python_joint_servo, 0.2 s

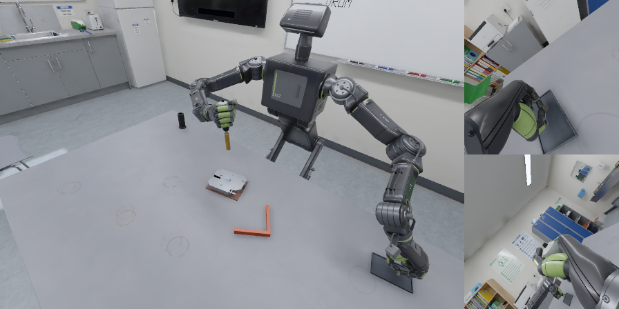R joints 68 37 -71 95 16 28 151, 484 31 397, -44 86 26, 89 39 23, 0, tips 37 65 102, 20 35 73, 5 33 72, -9 30 67, -21 29 64. L joints 32 66 -38 72 35 -85 99, 425 641 22, 2 -1 -100, 12 -99 1, 0, tips 17 -38 105, 19 -52 107, 6 -45 62, -10 -43 56, -22 -41 51. Torso joints 383. Base. Camera 993 422 714, -60 -50 -63, -65 76 2
right.servo_j([1.180, 0.654, -1.246, 1.656, 0.283, 0.497, 2.630])
right.gripper.move(0.000)
right.move_thumb(0.037, 0.065, 0.102)
right.move_index(0.020, 0.035, 0.073)
right.move_middle(0.005, 0.033, 0.072)
right.move_ring(-0.009, 0.030, 0.067)
right.move_little(-0.021, 0.029, 0.064)
left.servo_j([0.566, 1.151, -0.662, 1.261, 0.604, -1.475, 1.734])
left.gripper.move(0.000)
left.move_thumb(0.017, -0.038, 0.105)
left.move_index(0.019, -0.052, 0.107)
left.move_middle(0.006, -0.045, 0.062)
left.move_ring(-0.010, -0.043, 0.056)
left.move_little(-0.022, -0.041, 0.051)
torso.move(0.383)
base.move(0.000, 0.000, 0.000)

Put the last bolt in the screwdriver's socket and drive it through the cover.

right.servo_j([1.078, 0.649, -1.160, 1.642, 0.341, 0.581, 2.545])
right.move_thumb(0.034, 0.074, 0.097)
right.move_index(0.021, 0.042, 0.052)
right.move_middle(0.005, 0.042, 0.055)
right.move_ring(-0.008, 0.043, 0.050)
right.move_little(-0.023, 0.038, 0.048)
left.servo_j([0.538, 1.265, -0.589, 1.347, 0.764, -1.434, 1.633])
left.move_thumb(0.019, -0.046, 0.102)
left.move_index(0.022, -0.041, 0.099)
left.move_ring(-0.011, -0.043, 0.056)
left.move_little(-0.021, -0.041, 0.051)
